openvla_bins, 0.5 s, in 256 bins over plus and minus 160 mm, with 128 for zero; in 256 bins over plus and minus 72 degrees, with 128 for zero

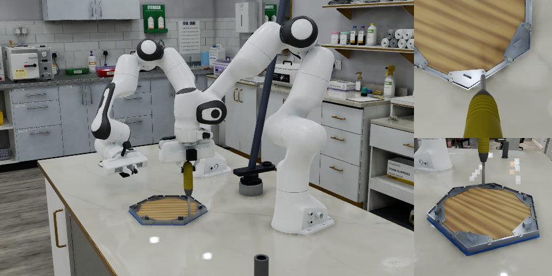R -309 140 2056, 62 41 -67, -77 16 -62, 9. L -69 108 1747, 0 96 28, 92 -11 37, 34. Camera 707, -2 -97 -23

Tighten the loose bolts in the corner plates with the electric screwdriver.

128 128 128 128 128 128 31 128 129 128 128 128 128 86
